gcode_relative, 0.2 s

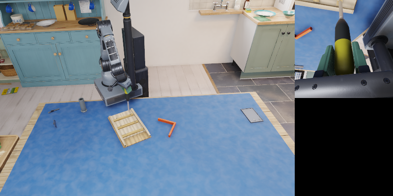R 56 356 253, -28 -11 -95, 35 -94 0, 32. Base. Camera 454 1475 1085, -35 -71 -61, -89 46 -3

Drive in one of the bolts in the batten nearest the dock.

G91 G1 X-1.0 Y0.5 Z-3.9 A0.0 B0.0 C0.0 S0.0
